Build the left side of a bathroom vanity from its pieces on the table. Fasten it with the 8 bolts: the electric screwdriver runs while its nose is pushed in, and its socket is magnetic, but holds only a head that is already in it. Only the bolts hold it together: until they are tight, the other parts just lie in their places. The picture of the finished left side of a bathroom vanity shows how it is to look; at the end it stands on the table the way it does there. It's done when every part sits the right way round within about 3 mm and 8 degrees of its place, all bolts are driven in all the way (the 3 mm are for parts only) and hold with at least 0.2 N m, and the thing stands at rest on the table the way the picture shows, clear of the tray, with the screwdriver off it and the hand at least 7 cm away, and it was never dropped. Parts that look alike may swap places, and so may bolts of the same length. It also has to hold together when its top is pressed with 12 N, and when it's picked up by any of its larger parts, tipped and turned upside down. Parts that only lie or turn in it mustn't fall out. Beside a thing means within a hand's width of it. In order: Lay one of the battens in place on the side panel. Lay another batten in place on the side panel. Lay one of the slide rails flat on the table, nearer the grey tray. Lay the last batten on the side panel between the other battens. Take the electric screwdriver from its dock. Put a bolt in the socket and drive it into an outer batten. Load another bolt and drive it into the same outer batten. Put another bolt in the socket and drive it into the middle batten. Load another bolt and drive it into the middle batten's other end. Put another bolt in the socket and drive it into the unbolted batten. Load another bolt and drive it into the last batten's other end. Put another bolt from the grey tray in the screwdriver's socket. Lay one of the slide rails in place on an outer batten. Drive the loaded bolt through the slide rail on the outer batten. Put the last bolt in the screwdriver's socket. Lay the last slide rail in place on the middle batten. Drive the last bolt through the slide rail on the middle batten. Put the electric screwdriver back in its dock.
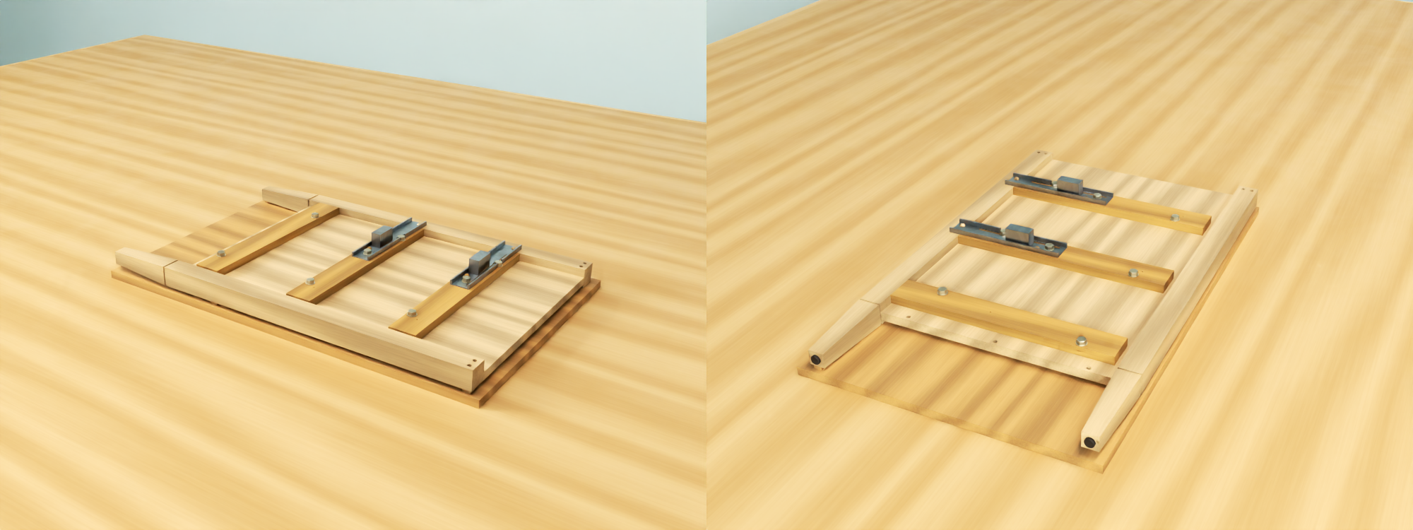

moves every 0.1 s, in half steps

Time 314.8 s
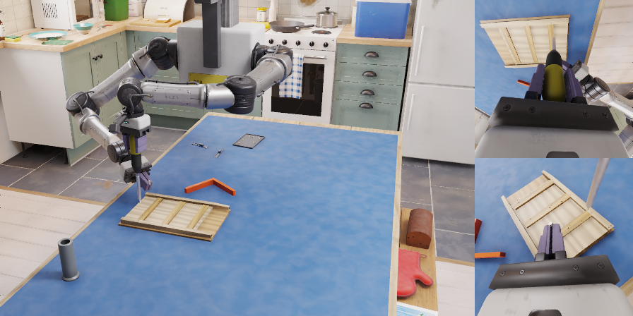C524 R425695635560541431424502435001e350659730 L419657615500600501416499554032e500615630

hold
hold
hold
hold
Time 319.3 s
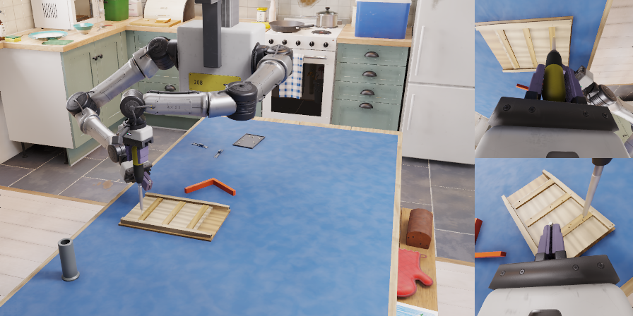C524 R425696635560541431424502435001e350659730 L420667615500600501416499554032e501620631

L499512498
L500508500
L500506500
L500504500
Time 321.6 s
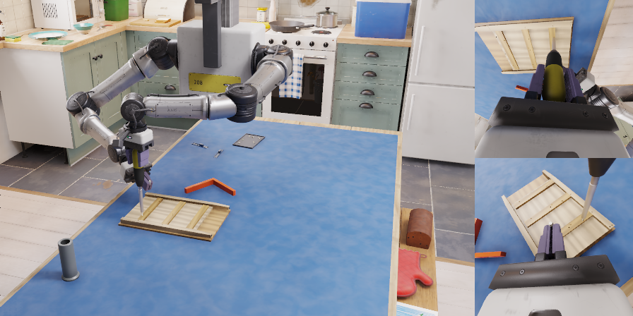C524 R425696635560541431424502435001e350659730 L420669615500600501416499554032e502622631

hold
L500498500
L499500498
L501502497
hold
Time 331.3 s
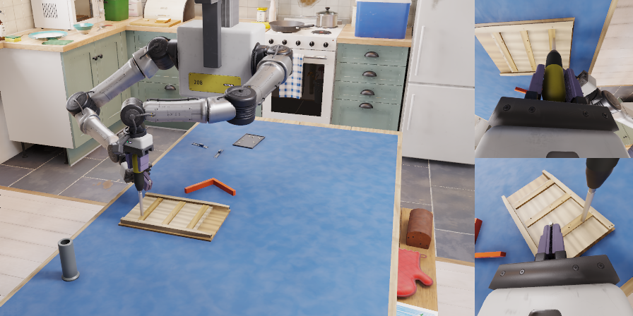C524 R425696635560541431424502435001e350659730 L420673615500600501416499554032e501624631

hold
hold
hold
hold
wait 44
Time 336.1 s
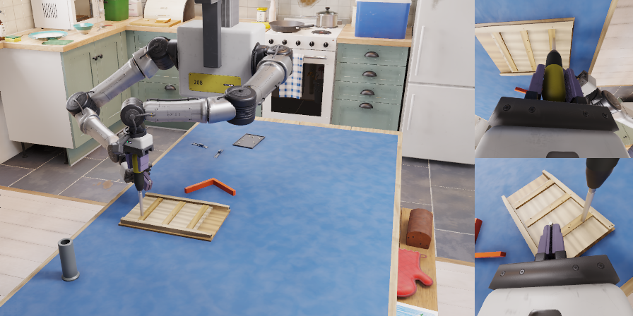C524 R425696635560541431424502435001e350659730 L420673615500600501416499554032e501624631

R495498493502500504500 L510506502498500505500
R488496483503500507500 L522504506497500514500
R480492463506498513500 L538504508495500524500e582514473
R468488446509496520500 L550506509494500531500
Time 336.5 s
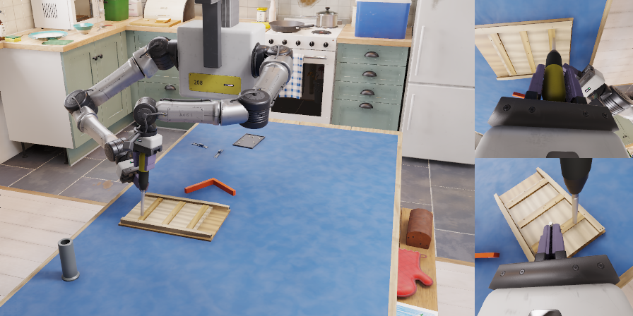C524 R423695631558546433425499434001e349656726 L424672616489599499416492554032e511625628

R462492438512488523500 L555510511493500534500
R462500438513482520500 L555514511493500534500
R471504447512476512500 L546514511495500528500
R484508463512472502500 L536512508497500523500
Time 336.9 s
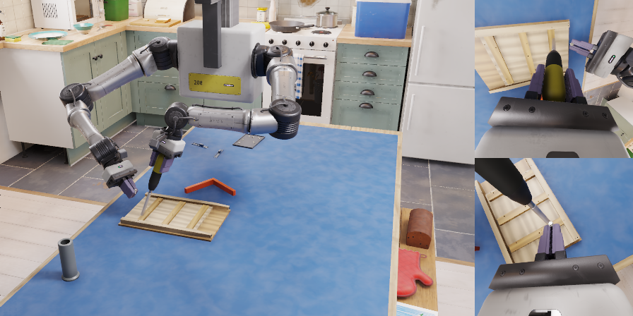C524 R415694617560560447436497423001e350645712 L435674618462592492421472555032e535633625

R497510477506470493500 L523506508497500512500
R505512487501470487500 L511498504
R508514492495472483500 L507486501
R508518494492474482500 L509474501
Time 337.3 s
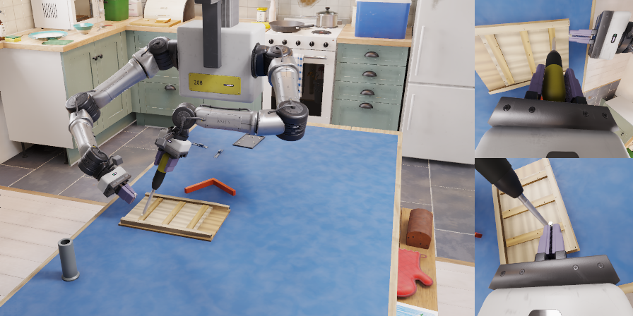C524 R415697615576553462454502411001e357653708 L438673619459591491422470555032e540635626

R509518496492478482500 L502454499503500497500
R508516499493482483500 L488432497504500489500
R504512498494488487500 L468420492504500483500e441436488
R501508497497492493500 L456418488503500477500
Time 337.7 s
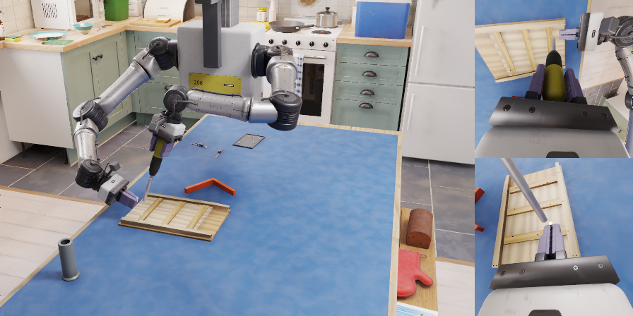C524 R417700614585542469465502406001e363660706 L435661618466594494420475554032e534626624

R502504499498496496500 L445426484505500472500
L434436483507500466500
L432454483507500466500
L437474486504500470500
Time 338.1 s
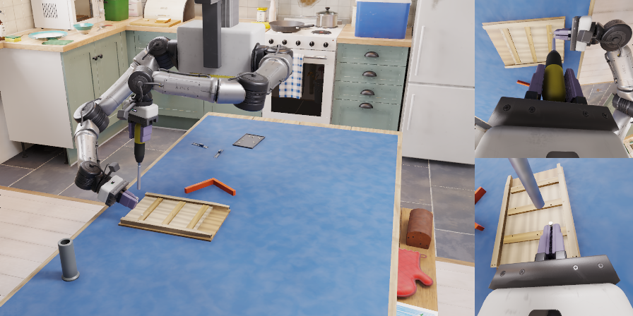C524 R417701614586541471467502406001e364661705 L422648615490599500416492554032e509611627

L457496490502500480500
L479512496501500491500
L497516497
hold
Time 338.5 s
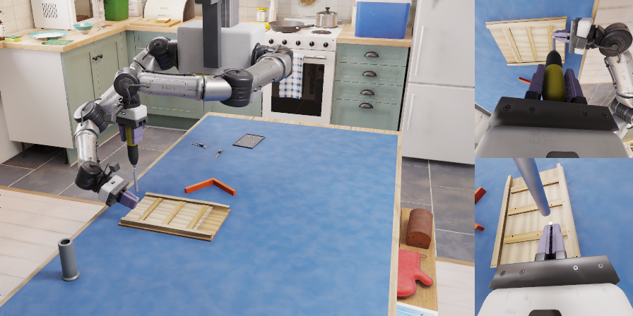C524 R417701614586541471467502406001e364661705 L417649614500600501416499554032e498610632

hold
hold
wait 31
L500500500
L500508500
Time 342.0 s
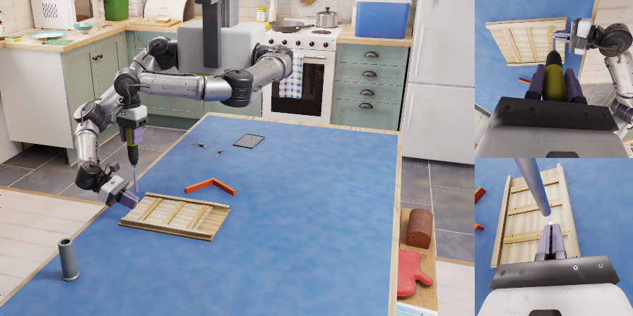C524 R417701614586541471467502406001e364661705 L417649614499600501416499554032e498610632

L500516500
L500518500
L500516500
L500512500
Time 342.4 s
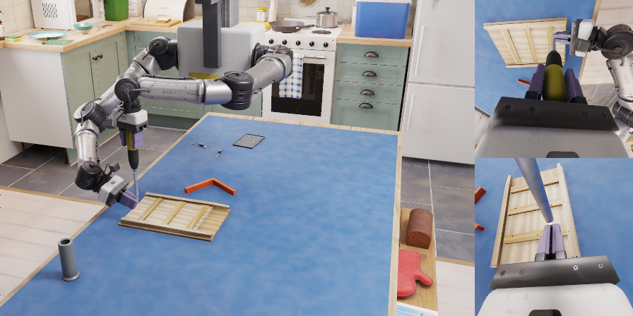C524 R417701614586541471467502406001e364661705 L417653614499600501416499554032e498612632

L500510500
L500506500
L500504500
L499502498
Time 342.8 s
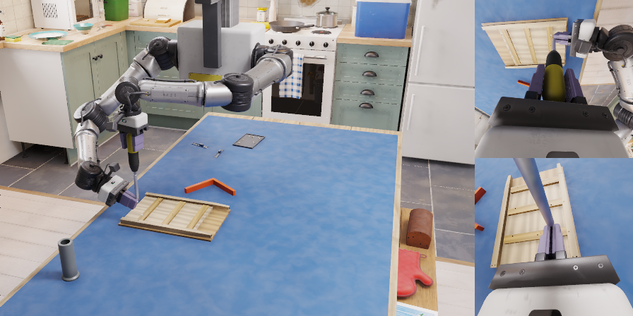C524 R417701614586541471467502406001e364661705 L417655614499600501416499554032e498613632

hold
L501500497
L502500499
L503498501
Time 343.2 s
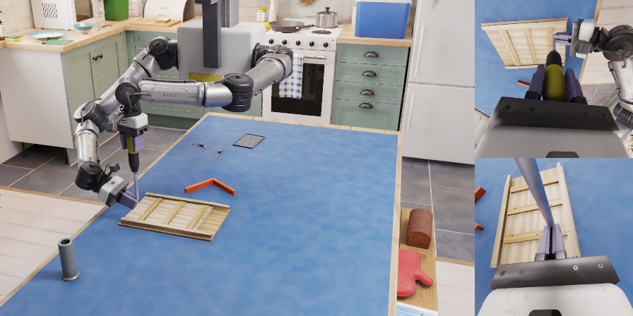C524 R417701614586541471467502406001e364661705 L417656614499600501416499554032e498614632

L502498504
L497500503
L496500500
hold
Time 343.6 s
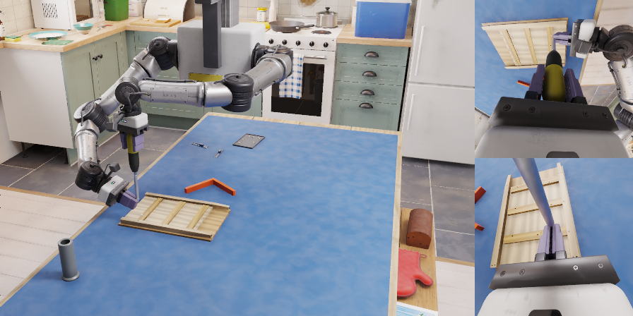C524 R417701614586541471467502406001e364661705 L417656614499600500416499554032e498614632

L498500496
L500500496
L500500496
hold
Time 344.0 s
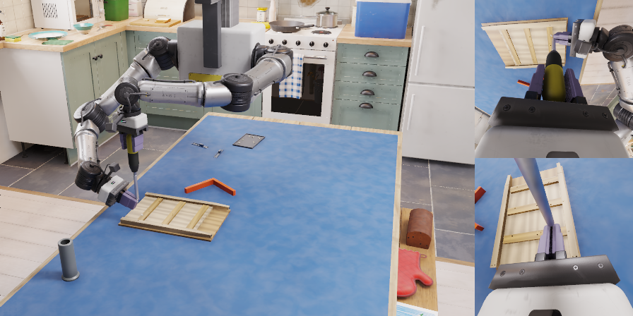C524 R417701614586541470467502406001e364661705 L417656613500600501416499554032e498614632

hold
hold
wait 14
L499498498498504501500
L500498500498512501500e504492498
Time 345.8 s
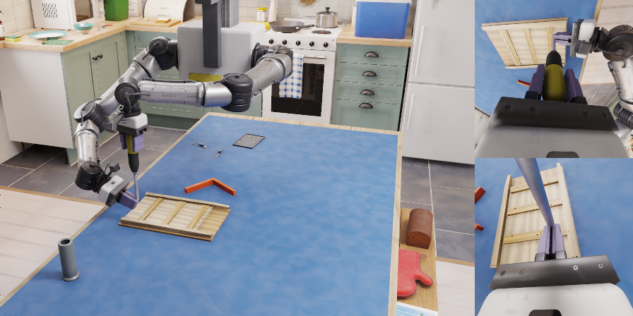C524 R417701614586541470467502406001e364661705 L417656613500600502416499554032e498614632

L499498503498520501500
L499500503498526501500
L499500503500530500500
R500498500 L500498500500532500500
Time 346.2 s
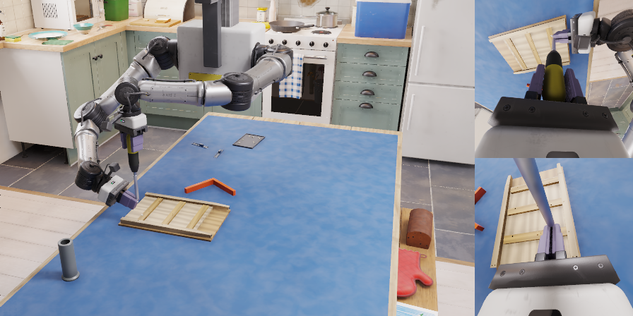C524 R417700614586541471467502406001e364661705 L417656614500600501428499569032e498613632

L500496500500532500500
L500496500500532500500
L498498501500532500500
L498498501500530500500
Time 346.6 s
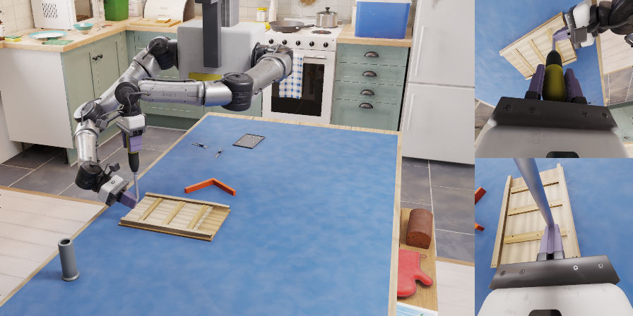C524 R417700614586541470467502406000e364660705 L417656615500600501444499583032e498613632

L500498500500522500500
L499498498501502502500
L499498498500490500500
L500498500500492500500
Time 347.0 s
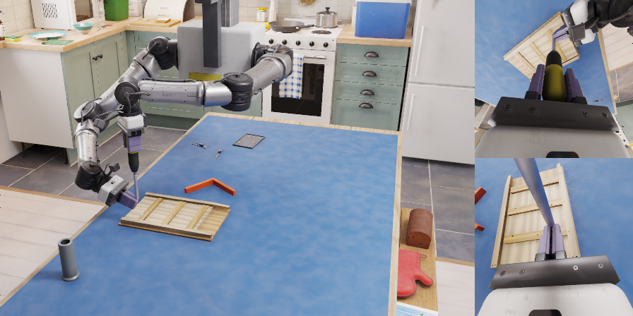C524 R417700614586541471467502406001e364660705 L417656615500600501452499588032e498613632

hold
hold
hold
hold
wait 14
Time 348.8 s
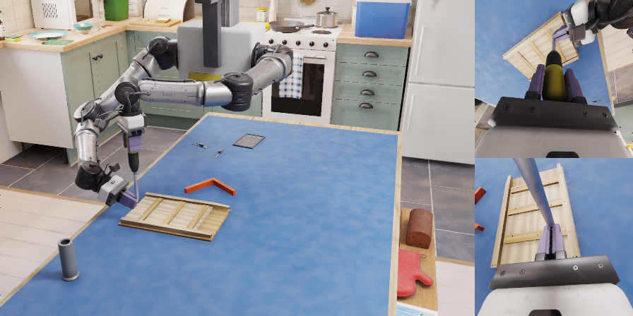C524 R417700614586541471467502406001e364660705 L417656615500600501451499587032e498613632

L500496500500494500500
L500496500500484500500
L499496498500478500500e500494500
L499498498501478502500
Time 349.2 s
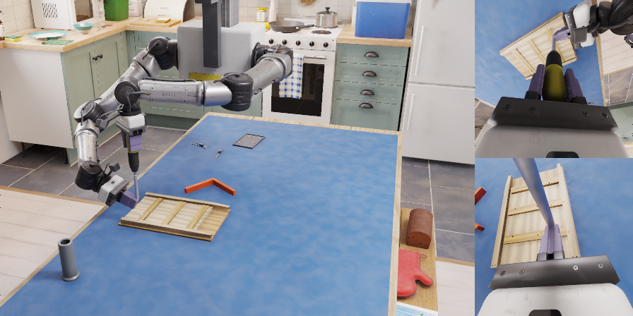C524 R417700614586541470467502406000e364661705 L417655614500600500442500582032e498613632

L500498500501478502500
L500498500501478502500
L500498500501484502500
L498498501500492500500
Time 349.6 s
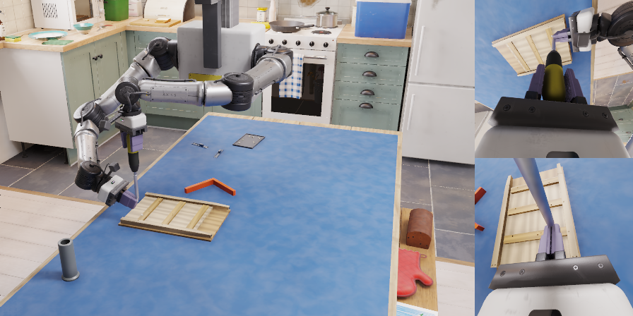C524 R417700614586541470467502406000e364661705 L417655614499600501431499573032e498613631

hold
hold
hold
hold
hold
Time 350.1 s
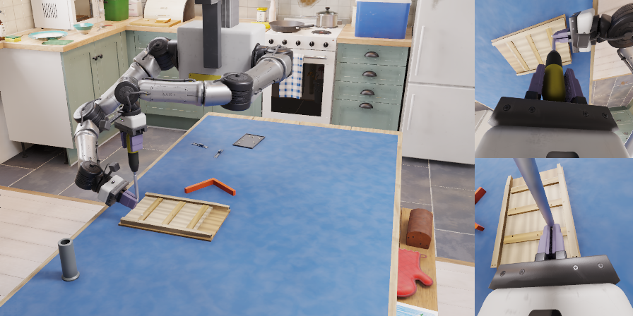C524 R417700614586541470467502406001e364661705 L417655614500600500430500571032e498613632

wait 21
R499502498500500500514
R499502498500500500508
R500500500
L500496500503500501500
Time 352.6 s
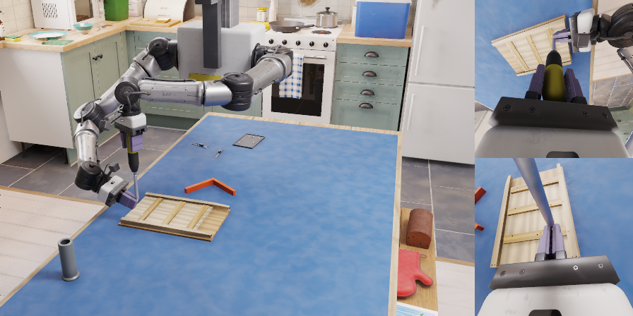C524 R417701614586541471467502406001e364661705 L417656614500600500430500571032e498613632

hold
hold
R494502502 L503494501
R483506507503500503500 L504482505
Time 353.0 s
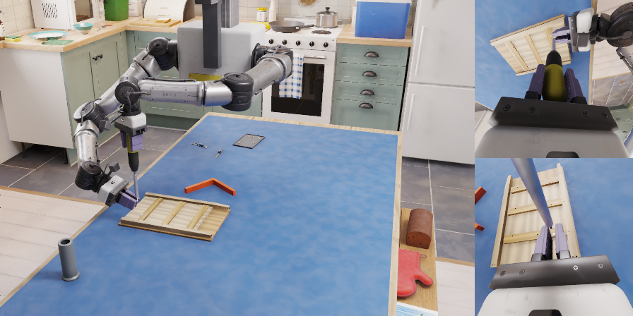C524 R417701614586541471467502406009e364661705 L417655614499600501430498571032e498613632

R476506515514504507500 L511484521
R475502524528508514500 L524502546
R477502532538512518500 L538520569e549514481
R476500536544516522500 L547526578
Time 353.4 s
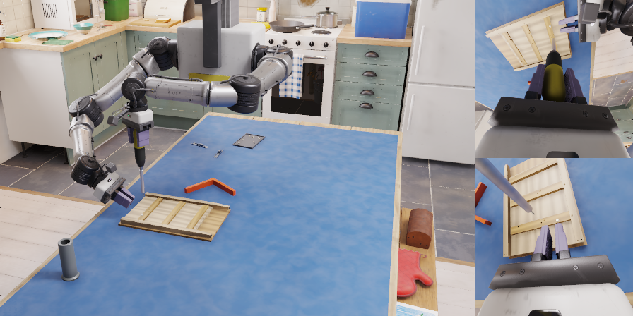C524 R412702619581554475461516410009e359654707 L422655624499600501430499571032e505614629

R474500535545518524500 L545526574500500500500
R473502538544520527500 L538528564
R473498538544522527500 L526524545
R473496538542522528500 L512524523
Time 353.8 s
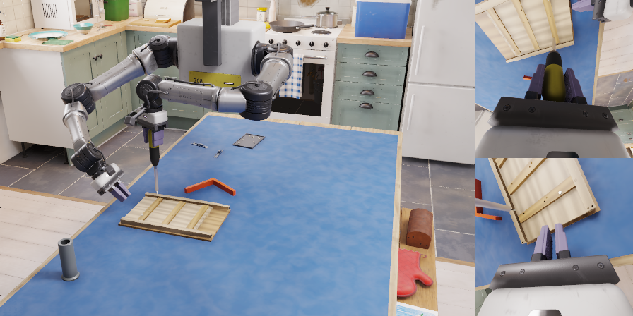C524 R407702626567572484445533423009e352642707 L430660636499600500430499571032e513619627

R472496536539524529500 L503518507
R472496536537526530500
R473496538537528530500
R472498536535528531500
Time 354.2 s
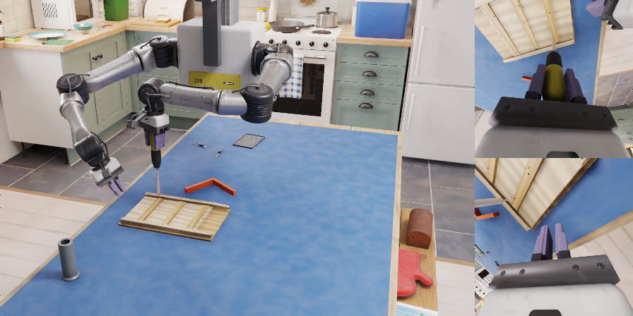C524 R400701635545589498422538450009e349633707 L431664638499600501430499571032e514621627

R472498536534530533500 L500498500
R472496536530530535500
R472494536528530536500
R472494536527530536500e498468486
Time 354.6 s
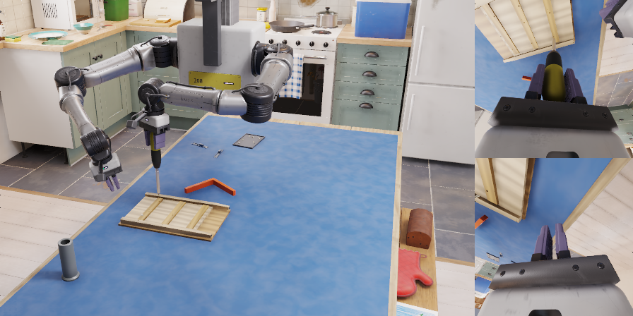C524 R394701643522597512406524478009e349627705 L431664638499600501430499571032e514621627

R476494534523528534500 Le499494498
R478492529518524532500
R485492520513518525500
R491498515510512518500
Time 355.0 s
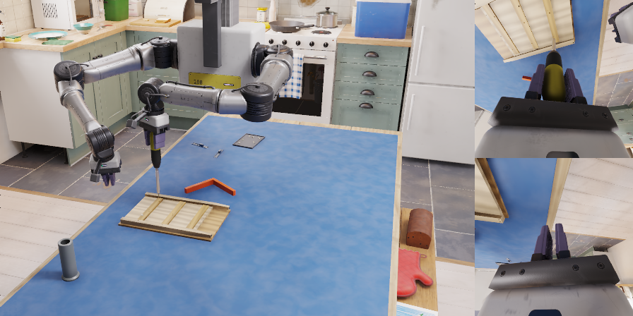C524 R389699649503597523400504498009e349621702 L431664638499600501430499571032e514620626

R496498511506508508500
R497500503
R498500501501500502500
hold
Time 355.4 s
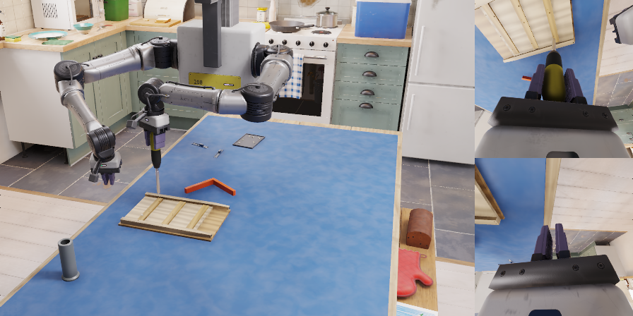C524 R388699651500597526400499501009e349621702 L431664638499600501430499571032e514620626

hold
hold
hold
hold
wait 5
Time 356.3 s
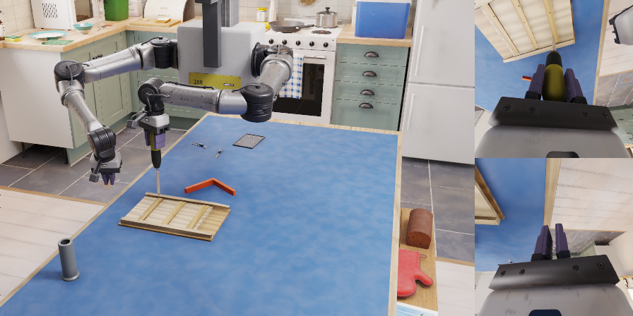C524 R389699651499597526400499501009e349621702 L431664638499600501430499571032e514620626

hold
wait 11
L499506498
L499516498
L500518500
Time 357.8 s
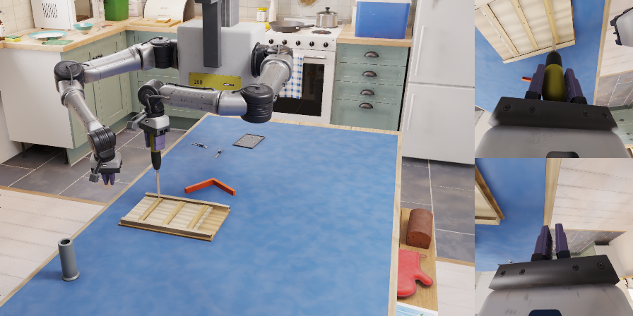C524 R389699651499597526400499501009e349621702 L431666638499600501430499571032e514621627

L500514500
L500508500
L500506500
L500504500
